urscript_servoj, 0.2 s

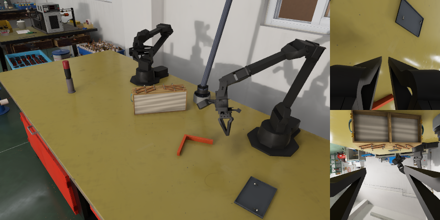R joints 12 -60 158 72 55 -88, 197 -277 222, 35 88 -32, -93 37 -2, 66. L joints 47 -12 133 -32 70 -3, 295 371 107, 30 42 -86, 82 34 45, 11. Camera 1002 781 664, -58 -64 -50, -74 67 1
servoj([0.2104, -1.0485, 2.7578, 1.2630, 0.9672, -1.5332]) # right
rq_move(0) # right
servoj([0.8123, -0.2155, 2.3150, -0.5654, 1.2144, -0.0518]) # left
rq_move(212) # left

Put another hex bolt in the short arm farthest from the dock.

servoj([0.5995, -0.2233, 2.3347, -0.5083, 1.1457, -0.3426]) # left
